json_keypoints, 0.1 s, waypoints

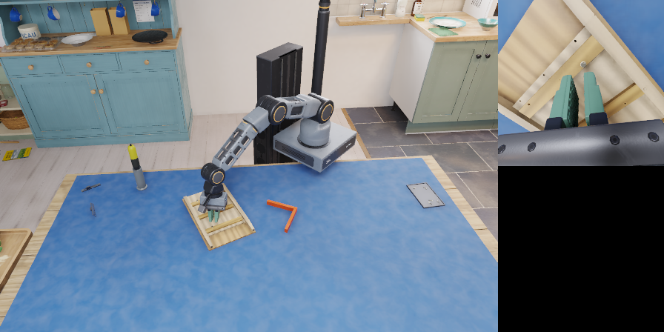R 47 -633 57, 13 -19 -97, -81 -58 1, 11. Base. Camera 861 -1249 1085, -56 56 -61, 72 69 -3
{"arm": {"points": [31.3, -610.3, 174.1, 59.3, -624.2, 57.2, 33.9, -642.3, 57.4]}, "base": [0.0, 0.0, 0.000]}

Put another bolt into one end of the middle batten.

{"arm": {"points": [74.5, -587.4, 207.2, 88.4, -582.4, 87.2, 63.1, -600.5, 87.5]}, "base": [0.2, 0.0, -0.001]}
